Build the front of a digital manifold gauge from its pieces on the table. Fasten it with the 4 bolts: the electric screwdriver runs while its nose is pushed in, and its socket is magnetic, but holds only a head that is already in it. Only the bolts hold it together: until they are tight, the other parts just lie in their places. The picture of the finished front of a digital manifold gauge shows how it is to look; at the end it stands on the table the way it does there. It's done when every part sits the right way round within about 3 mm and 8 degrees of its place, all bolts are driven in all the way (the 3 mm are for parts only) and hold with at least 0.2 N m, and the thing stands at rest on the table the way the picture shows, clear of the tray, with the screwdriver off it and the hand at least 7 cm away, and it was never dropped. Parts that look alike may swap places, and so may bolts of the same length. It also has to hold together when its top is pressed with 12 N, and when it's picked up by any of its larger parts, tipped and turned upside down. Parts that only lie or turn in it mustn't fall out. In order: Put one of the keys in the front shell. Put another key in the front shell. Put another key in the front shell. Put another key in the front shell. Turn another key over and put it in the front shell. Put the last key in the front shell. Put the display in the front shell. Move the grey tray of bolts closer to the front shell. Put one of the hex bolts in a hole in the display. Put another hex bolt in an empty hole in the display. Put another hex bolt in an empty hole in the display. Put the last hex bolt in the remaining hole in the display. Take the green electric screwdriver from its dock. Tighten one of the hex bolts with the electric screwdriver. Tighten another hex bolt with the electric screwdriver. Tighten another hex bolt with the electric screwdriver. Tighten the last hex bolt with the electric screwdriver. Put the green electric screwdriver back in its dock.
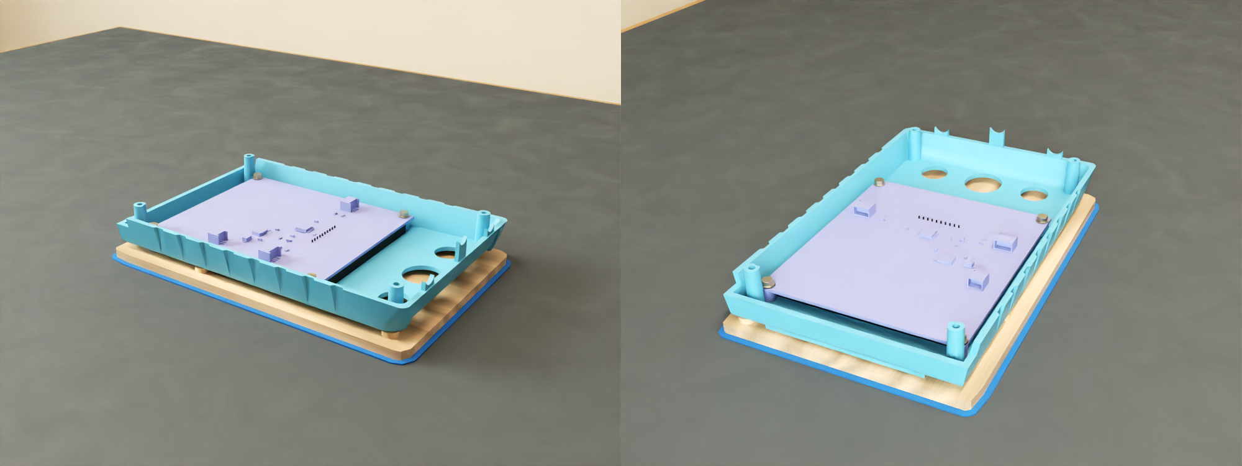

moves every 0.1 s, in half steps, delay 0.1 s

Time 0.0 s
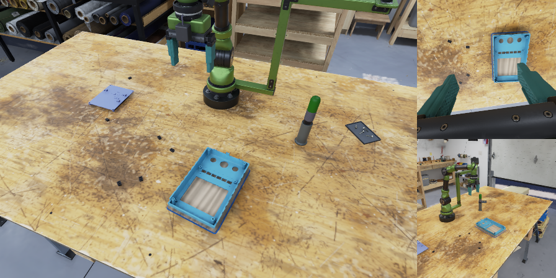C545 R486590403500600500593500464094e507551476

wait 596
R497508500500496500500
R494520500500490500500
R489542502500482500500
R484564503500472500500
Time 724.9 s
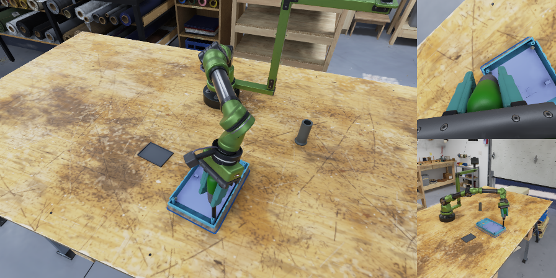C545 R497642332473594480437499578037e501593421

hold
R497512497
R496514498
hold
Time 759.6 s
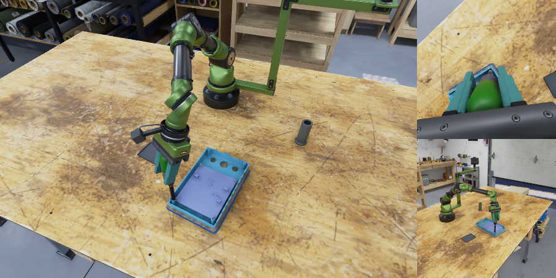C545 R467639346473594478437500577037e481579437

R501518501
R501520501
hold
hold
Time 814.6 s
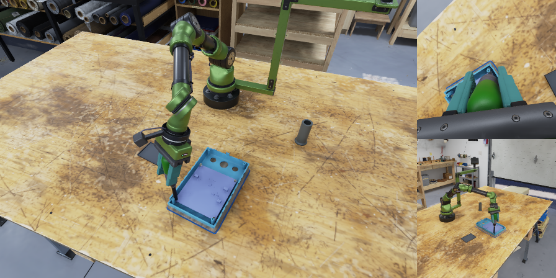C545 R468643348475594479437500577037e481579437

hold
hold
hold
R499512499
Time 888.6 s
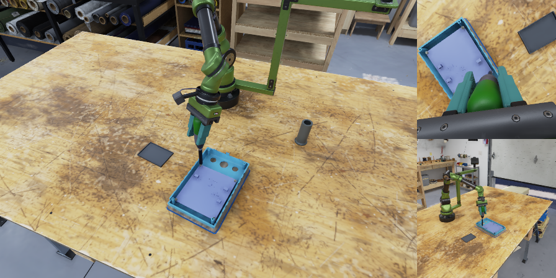C545 R487639381474594479437500578037e491556465

hold
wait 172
R500502500
R500504500
R500506500
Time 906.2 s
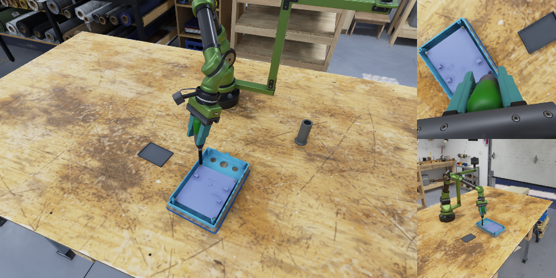C545 R487640381474594479437500578037e491556465

R500506500
R499504501
R500504500
R500504500
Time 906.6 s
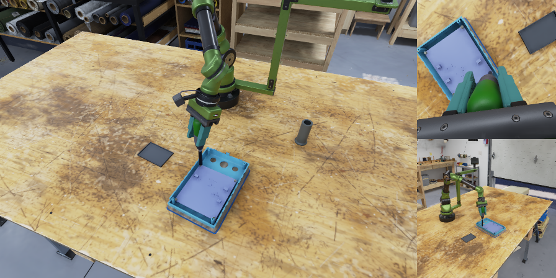C545 R487641381474594479437500578037e491557464

R501506501
R500508503
hold
hold
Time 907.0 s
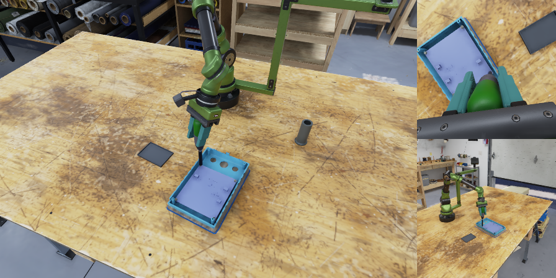C545 R487641381474594479437500578037e491557464

R499506501501500499500
hold
hold
R501506501
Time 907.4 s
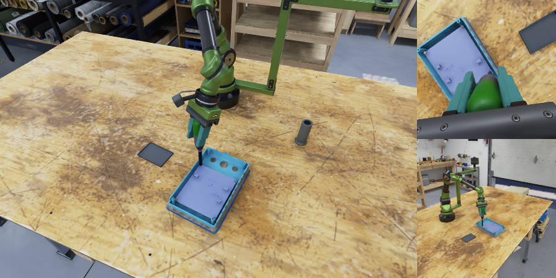C545 R486641381474594479437500578037e490557464

hold
hold
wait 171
R501502501
R503500503
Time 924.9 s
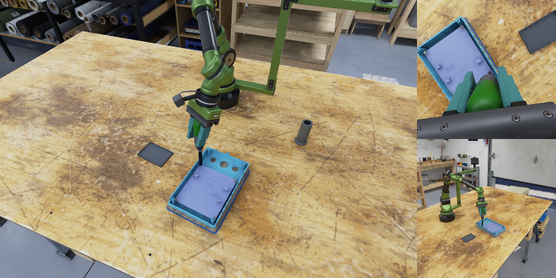C545 R487641381474594479437500578037e490557464

hold
R501504504
R501504504
R502506506
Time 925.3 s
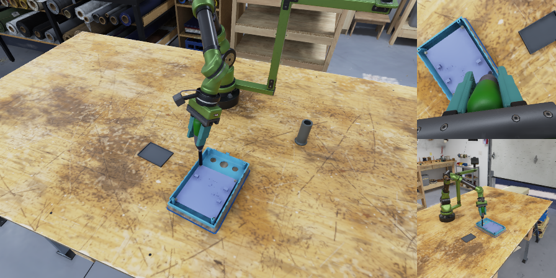C545 R487641381474594478437500578037e491557465

hold
R503508503
R501508501
hold
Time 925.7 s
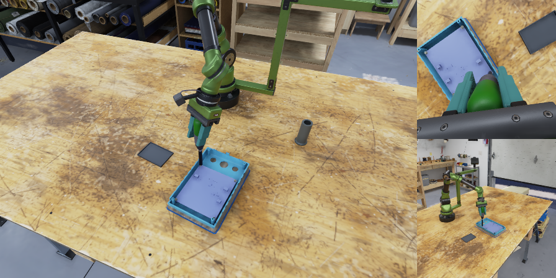C545 R487641382474594478437500578037e491556465

R501508501
R503508500
R504506502
R504506504
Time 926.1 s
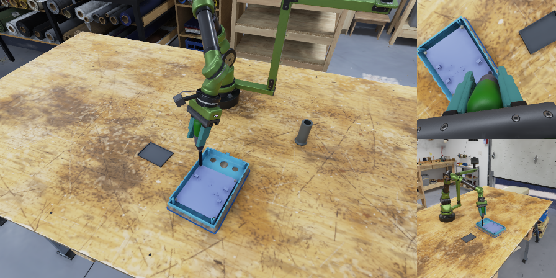C545 R487641381473594479437500578037e491557464

hold
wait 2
R501506501
hold
hold
